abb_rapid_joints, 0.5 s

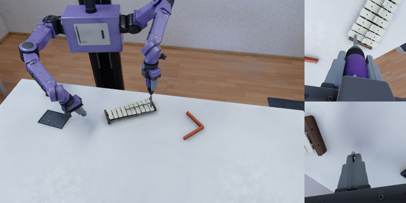R joints 92 15 78 58 96 91 -10, 583 -19 52, -20 36 -91, 30 -86 -41, 2. L joints 151 38 19 91 -18 -86 -14, 528 344 191, 1 -2 -100, -82 -58 0, 37. Torso joints 630. Base. Camera 1466 341 1040, -70 1 -72, 2 100 -1
T_ROB_R: MoveAbsJ [92.1,14.9,77.5,57.6,95.7,91.3,-10.4], vmax, fine, tool0;
T_ROB_R: g_MoveTo 1.6;
T_ROB_L: MoveAbsJ [151.4,38.0,18.6,91.1,-18.5,-85.7,-14.4], vmax, fine, tool0;
T_ROB_L: g_MoveTo 37.0;
Set_torso [630.2];
Set_base [0.0,0.0,0.0];

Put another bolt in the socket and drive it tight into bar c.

T_ROB_R: MoveAbsJ [83.7,9.6,89.5,65.4,96.0,65.8,-40.8], vmax, fine, tool0;
T_ROB_R: g_MoveTo 0.0;
T_ROB_L: MoveAbsJ [150.9,37.3,18.7,90.6,-18.2,-85.7,-14.3], vmax, fine, tool0;
T_ROB_L: g_MoveTo 29.0;
